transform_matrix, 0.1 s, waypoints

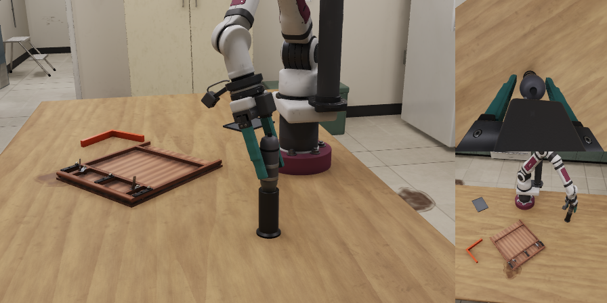R 156 364 898, -25 22 -94, 64 77 1, 56. Camera 360 1285 1254, -13 -94 -33, -99 14 -2
matrix: -0.727 0.640 -0.250 0.156 0.602 0.769 0.216 0.364 0.331 0.006 -0.944 0.898; gripper: 0.056

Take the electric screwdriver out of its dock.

matrix: -0.723 0.641 -0.258 0.154 0.603 0.768 0.217 0.366 0.337 0.002 -0.942 0.892
